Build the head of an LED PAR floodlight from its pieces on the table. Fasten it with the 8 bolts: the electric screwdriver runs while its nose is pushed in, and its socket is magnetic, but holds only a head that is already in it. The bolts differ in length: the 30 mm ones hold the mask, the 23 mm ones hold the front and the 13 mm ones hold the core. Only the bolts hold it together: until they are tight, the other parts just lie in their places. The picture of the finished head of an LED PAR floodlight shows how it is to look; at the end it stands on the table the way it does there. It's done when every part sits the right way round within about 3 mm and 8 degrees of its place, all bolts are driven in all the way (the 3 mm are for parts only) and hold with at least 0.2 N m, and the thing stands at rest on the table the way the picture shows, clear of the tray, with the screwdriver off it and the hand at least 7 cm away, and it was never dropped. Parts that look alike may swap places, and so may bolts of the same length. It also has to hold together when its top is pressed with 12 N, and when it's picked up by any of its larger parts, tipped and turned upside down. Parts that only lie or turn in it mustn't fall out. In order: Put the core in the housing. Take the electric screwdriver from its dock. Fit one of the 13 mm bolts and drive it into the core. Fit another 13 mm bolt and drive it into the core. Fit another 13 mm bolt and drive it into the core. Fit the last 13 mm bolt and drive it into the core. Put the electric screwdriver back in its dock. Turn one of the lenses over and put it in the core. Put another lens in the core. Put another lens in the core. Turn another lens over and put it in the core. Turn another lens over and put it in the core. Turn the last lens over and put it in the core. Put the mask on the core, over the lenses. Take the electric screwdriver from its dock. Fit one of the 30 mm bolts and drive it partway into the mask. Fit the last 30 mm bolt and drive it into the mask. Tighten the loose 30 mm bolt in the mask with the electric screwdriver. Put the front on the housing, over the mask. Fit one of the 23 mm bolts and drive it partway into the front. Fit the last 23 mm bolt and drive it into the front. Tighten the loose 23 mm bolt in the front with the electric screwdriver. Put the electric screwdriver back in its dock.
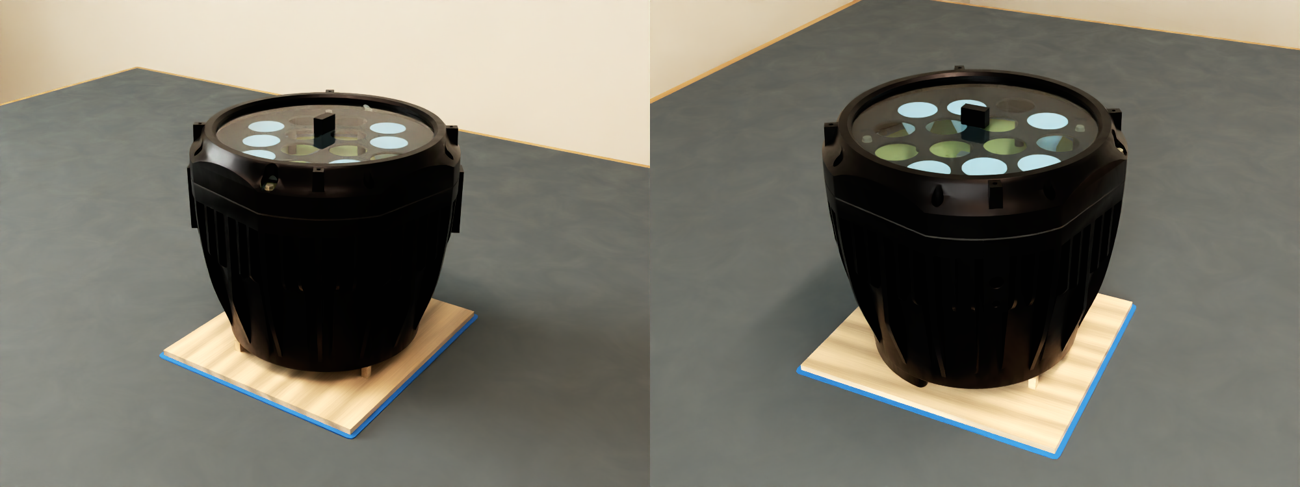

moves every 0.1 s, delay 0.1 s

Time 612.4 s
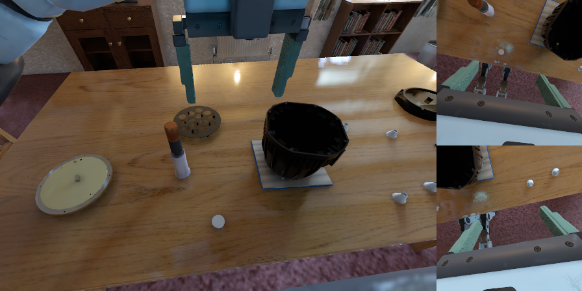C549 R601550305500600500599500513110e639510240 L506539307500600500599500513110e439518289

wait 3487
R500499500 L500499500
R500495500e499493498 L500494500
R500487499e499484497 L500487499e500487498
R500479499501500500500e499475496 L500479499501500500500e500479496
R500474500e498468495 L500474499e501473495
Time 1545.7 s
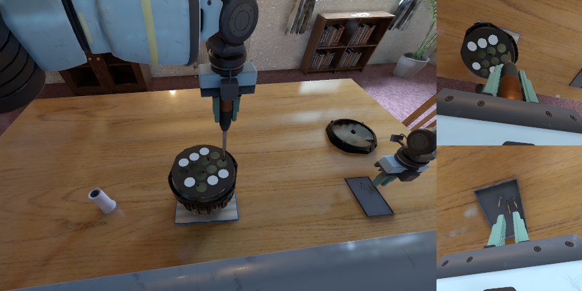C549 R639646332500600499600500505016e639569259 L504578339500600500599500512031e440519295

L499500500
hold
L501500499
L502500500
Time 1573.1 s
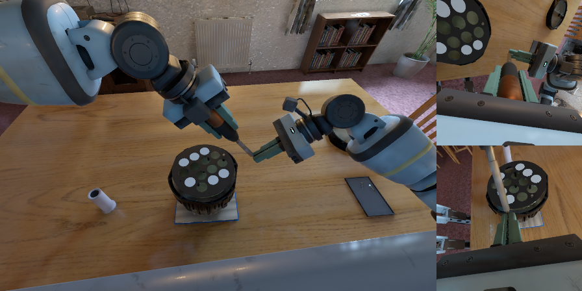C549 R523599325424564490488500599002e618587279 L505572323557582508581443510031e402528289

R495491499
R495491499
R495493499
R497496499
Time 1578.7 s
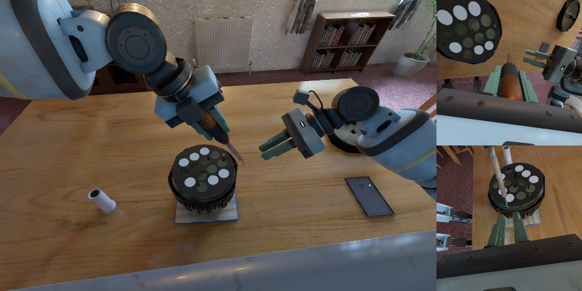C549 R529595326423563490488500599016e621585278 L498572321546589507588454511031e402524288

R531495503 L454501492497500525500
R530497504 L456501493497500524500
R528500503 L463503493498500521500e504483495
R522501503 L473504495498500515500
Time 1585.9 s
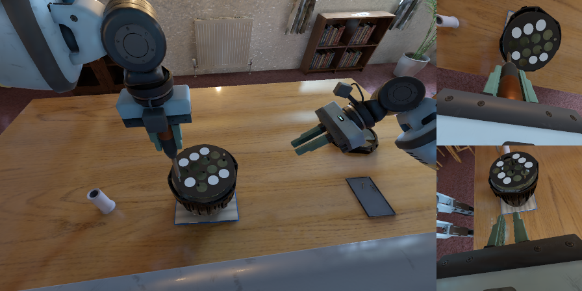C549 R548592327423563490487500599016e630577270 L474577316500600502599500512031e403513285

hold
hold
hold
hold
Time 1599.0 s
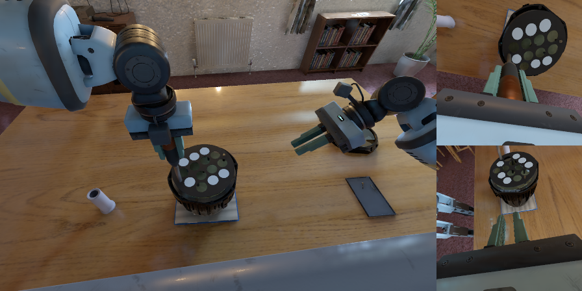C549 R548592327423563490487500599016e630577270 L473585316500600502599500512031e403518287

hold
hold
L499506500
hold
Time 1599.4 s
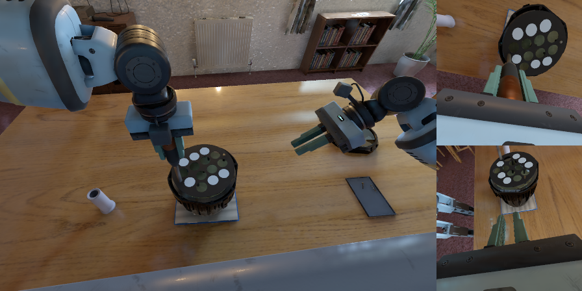C549 R548592327423563490487500599016e630577270 L474585316500600502599500513030e403518287

hold
hold
hold
hold
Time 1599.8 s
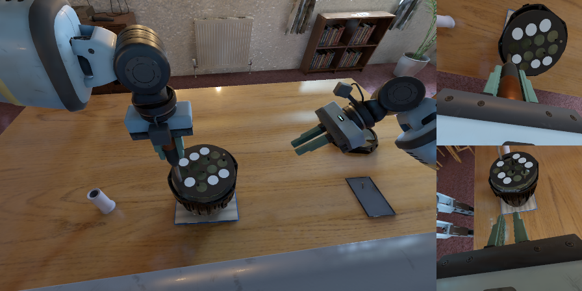C549 R548592327423563490487500599016e630577270 L473585316500600502599500512030e403518287

Le494608518
L500506500
L497504502
L496501502
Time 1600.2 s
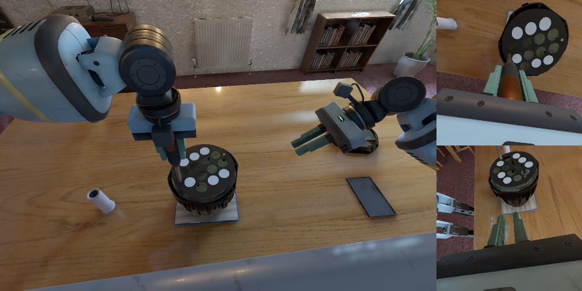C549 R548592327423563490487500599016e631577269 L474585316498600502599502511030e403536291

L498495501
L500489501
L502481502e503482500
L506476503e506473500
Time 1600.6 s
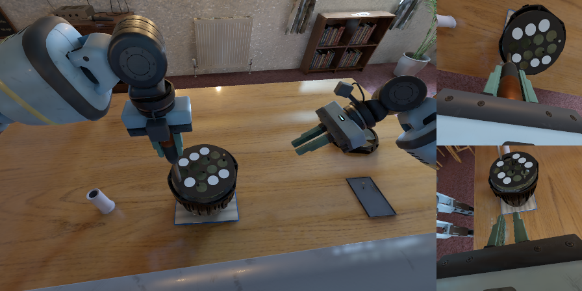C549 R548591327423563490487500599016e631577269 L474582316500600501599500512030e402543291

L513479508
L520485514
L529493520
L535499525
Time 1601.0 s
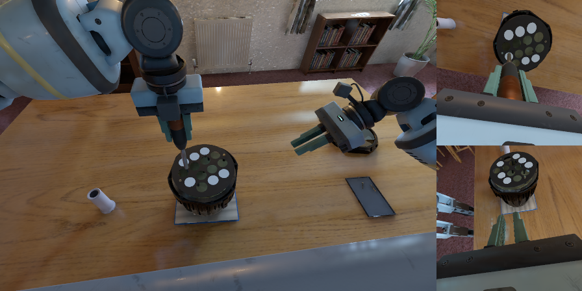C549 R548592327423563490487500599016e631577270 L480574321500600501599500512030e408535293

L538504527
L537507528e543498508
L532509525
L526508521
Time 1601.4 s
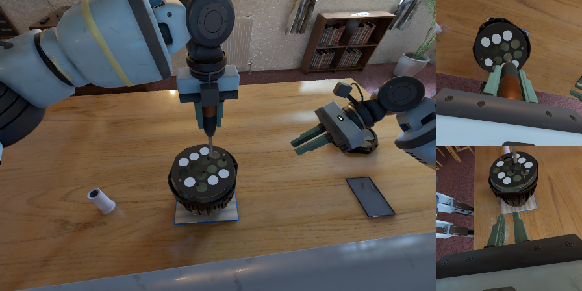C549 R548592327423563490487500599016e630577270 L496576333500600501599500512030e426535298

L518509514
L510508508501500500500
L504506504
L501504501
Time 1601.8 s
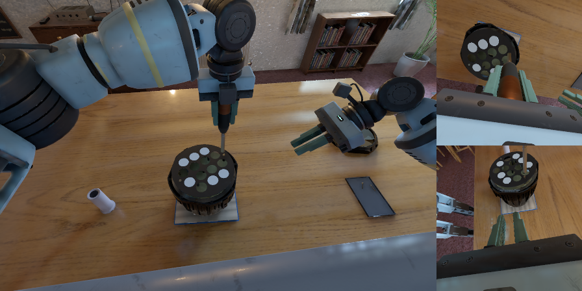C549 R548592327423563490487500599016e630577270 L503580338500600502599500512030e437536299

L501502500
hold
hold
hold
hold
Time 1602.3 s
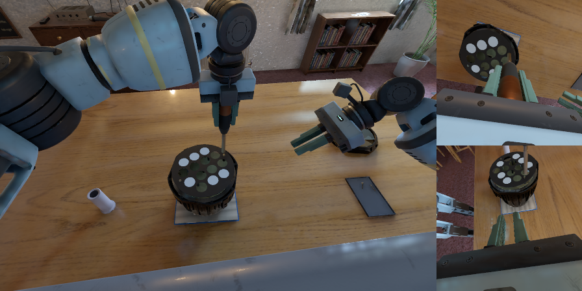C549 R548592328423563490487500599016e630577270 L503581339500600502599500512030e438537299

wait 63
L500500499
hold
L500501499
L501502499
L501503499
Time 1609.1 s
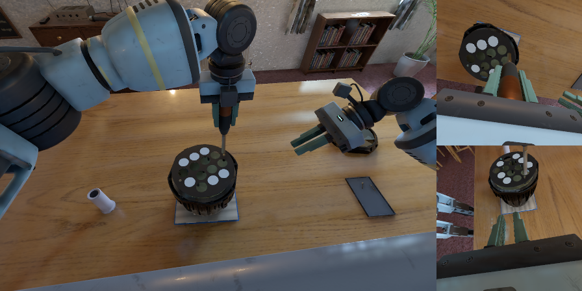C549 R548592328423563490487500599016e630577270 L504581338500600502599500512030e438537299

L501503499
L501503499
L501503500
L500503501
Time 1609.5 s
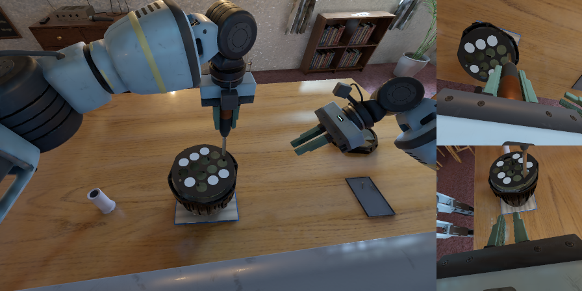C549 R548592328423563490487500599016e630577270 L504583338500600502599500512030e438538299

L500499500
hold
hold
hold
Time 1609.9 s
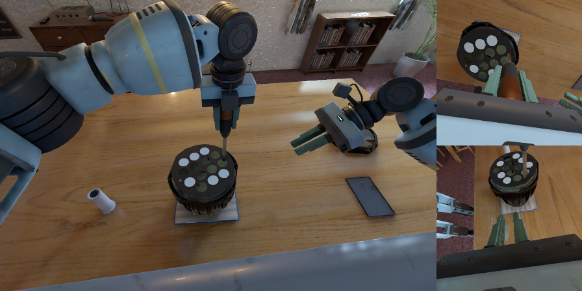C549 R548592327423563490487500599016e630577270 L504583338500600502599500512030e438538299

hold
hold
hold
L500502500
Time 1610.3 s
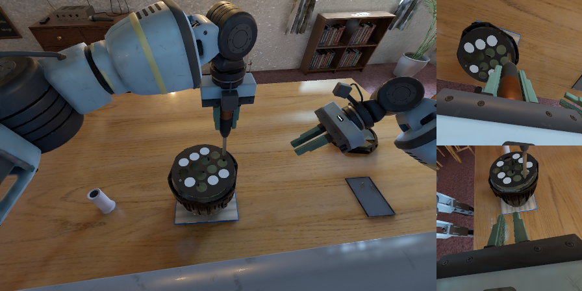C549 R548592328423563490487500599016e630577270 L504583338500600502599500512030e438538299

L500504500
L500507501
hold
L500505501
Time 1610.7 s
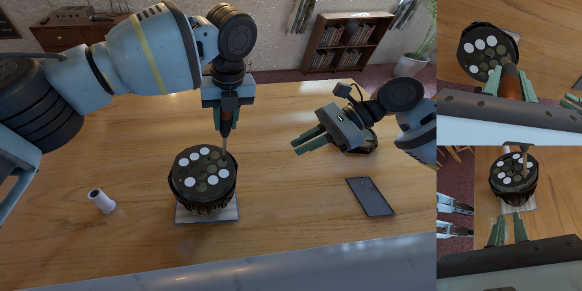C549 R548592328423563490487500599016e630577270 L504584338500600502599500512030e438539300

L500505500
L500505500
L500506500
hold
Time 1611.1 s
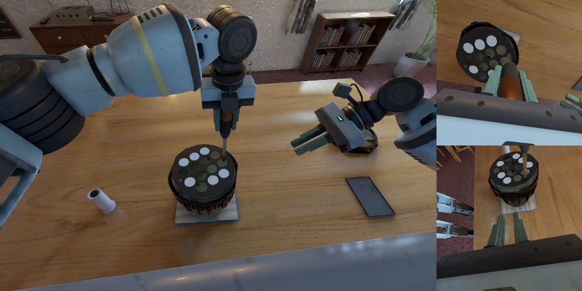C549 R548592328423563490487500599016e630577270 L504584338500600502599500512030e438539300

hold
L499506501
hold
hold
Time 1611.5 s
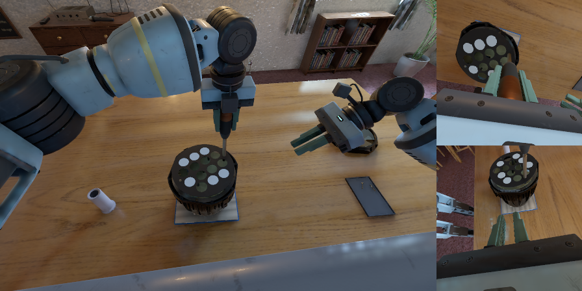C549 R548592328423563490487500599016e630577270 L504585338500600502599500512030e438539300

L500506501
hold
hold
L500506500
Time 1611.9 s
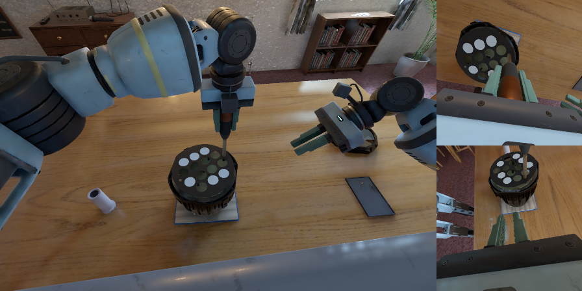C549 R548592328423563490487500599016e630577270 L504585338500600501599500512030e438539300

hold
L500507501
hold
hold
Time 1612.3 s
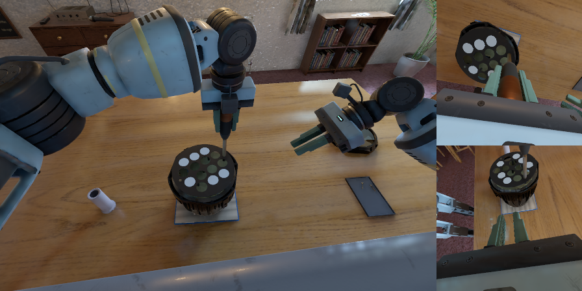C549 R548592328423563490487500599016e630577270 L504585338500600502599500512030e438540300

hold
hold
hold
hold
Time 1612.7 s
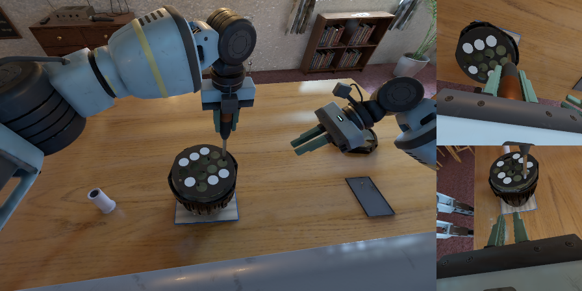C549 R548592328423563490487500599016e630577270 L504585338500600501599500512030e438540300

hold
hold
hold
L500507501
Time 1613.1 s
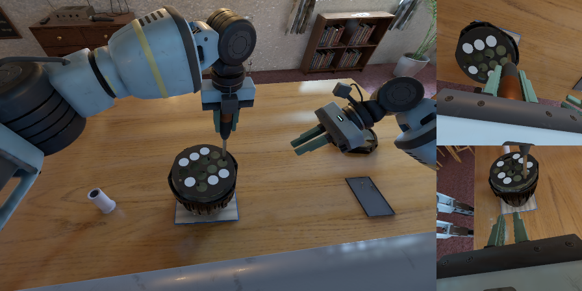C549 R548592328423563490487500599016e630577270 L504586338500600501599500512030e438540300

hold
hold
hold
hold
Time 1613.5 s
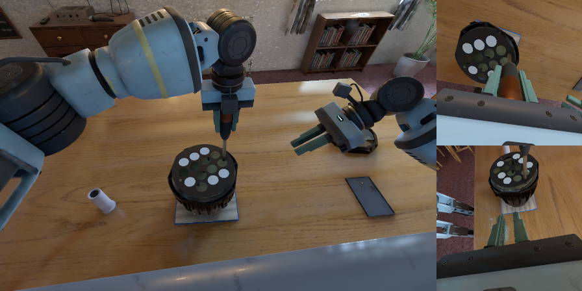C549 R548592328423563490487500599016e630577270 L504586338500600501599500512030e438540300

hold
hold
hold
L500507500
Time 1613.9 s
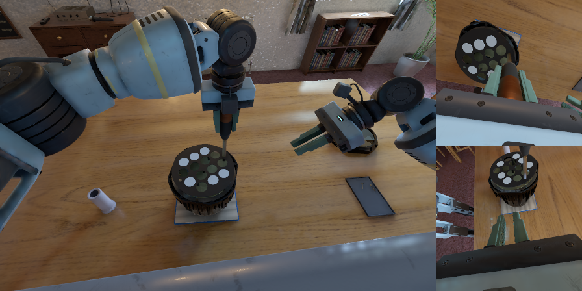C549 R548592328423563490487500599016e630577270 L504586338500600501599500513030e438540300

hold
hold
hold
hold
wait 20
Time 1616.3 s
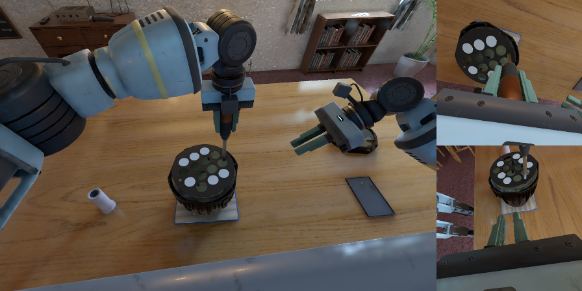C549 R548592328423563490487500599016e630577270 L504586338500600502599500512030e438540300

hold
hold
hold
hold
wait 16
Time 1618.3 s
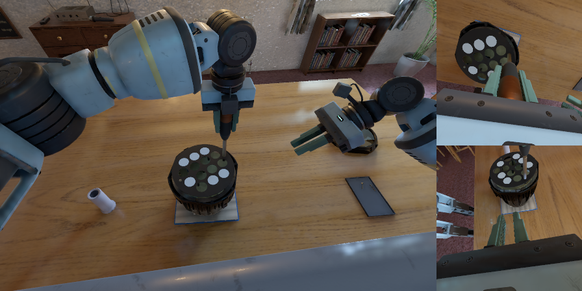C549 R548592328423563490487500599016e630577270 L504586338500600502599500512030e438540300

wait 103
L500506501
L500504501
L499500500
L499495500
L497489500
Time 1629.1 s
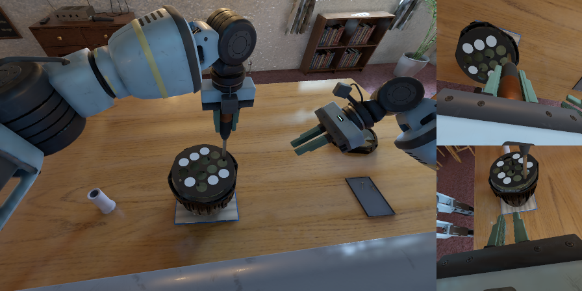C549 R548592328423563490487500599016e630577270 L504585338500600502599500512030e438540299

L494479500
L488475499
L479478498
L470483497
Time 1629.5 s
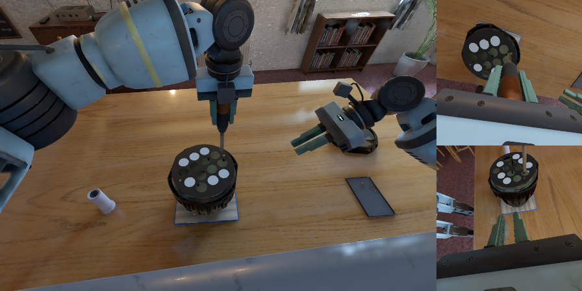C549 R548592328423563490487500599016e630577270 L501578338500600502599500512030e435536299

L462490495
L456495493e457498493
L452497491
L451498491
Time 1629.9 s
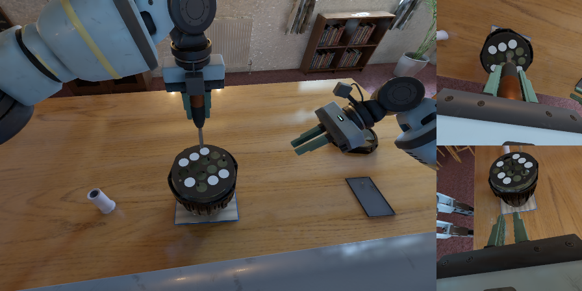C549 R548592327423563490487500599016e631577269 L485572335500600502599500512030e420534297

L452498493
L451501495
L451501496e462502480
L451501496
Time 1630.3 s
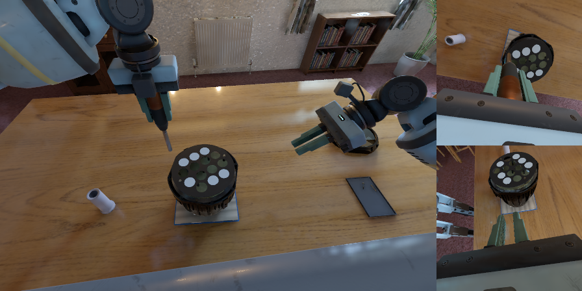C549 R548591327423563490487500599016e631577269 L464572332500600502599500512030e401536290

L452500494
L452503494
L453500495
L457501495
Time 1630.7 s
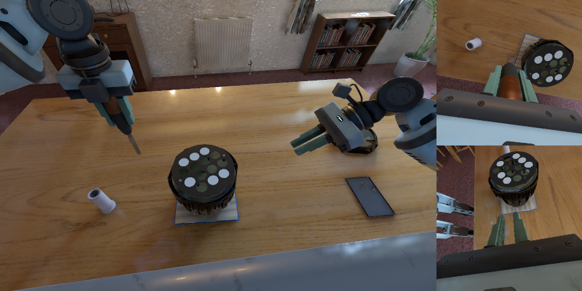C549 R548592328423563490487500599016e630577270 L442573330500600502599500512030e386538281

L463501496e479500479
L471500497
L480498497
L488499498
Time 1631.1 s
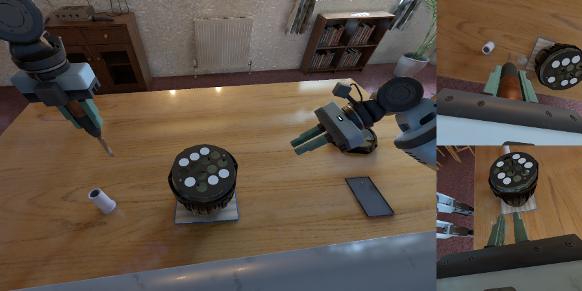C549 R548592328423563490487500599016e630578270 L426574329500600502599500512030e377539272

hold
hold
L501499500
hold
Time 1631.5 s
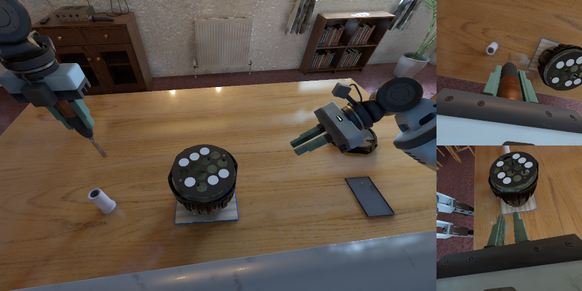C549 R548593328423563490487500599016e630578270 L423573328500600502599500512030e375539270

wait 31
B501499500
B504494500
B509488500
L502499501 B514482500
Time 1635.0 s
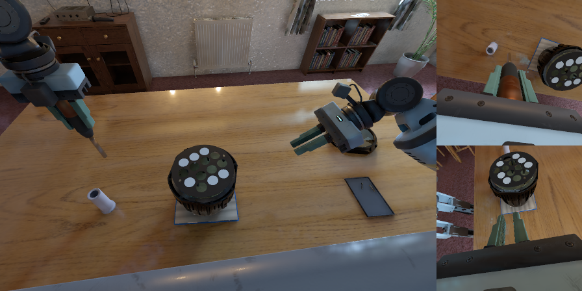C549 R548592328423564490487500599016e631578270 L423573328500600502599500512030e376539271

B518477500
B520472500
B523469501
B525467501
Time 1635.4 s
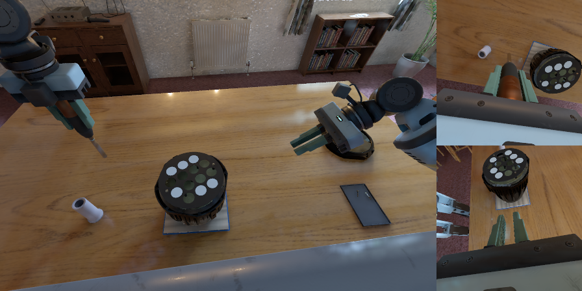C549 R548593328423563490487500599016e631578270 L423573328500600502599500512030e375539270

B525465500
B525466500
B525467500
B523470500
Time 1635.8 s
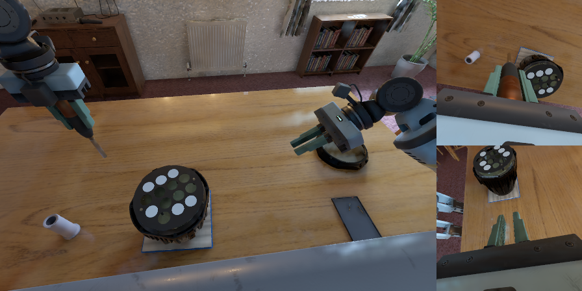C549 R548593328423563490487500599016e630578270 L423573328500600502599500512030e375539270

B520473500
B516478500
B512483501
B508489501
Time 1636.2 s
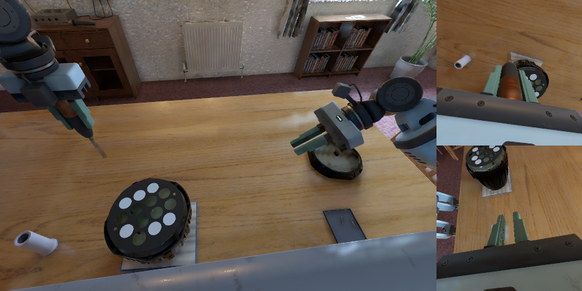C549 R548593328423563490487500599016e630578269 L422573328500600502599500512030e375539270

hold
hold
hold
hold
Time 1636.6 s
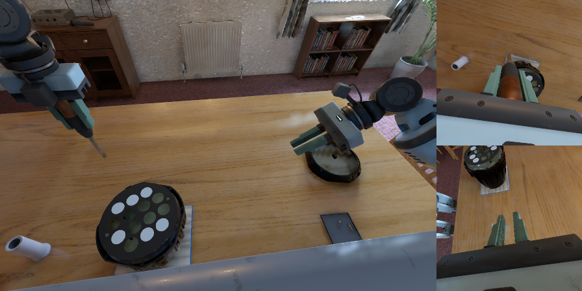C549 R548593328423563490487500599016e630578270 L423573328500600502599500512030e375539270

hold
hold
hold
hold
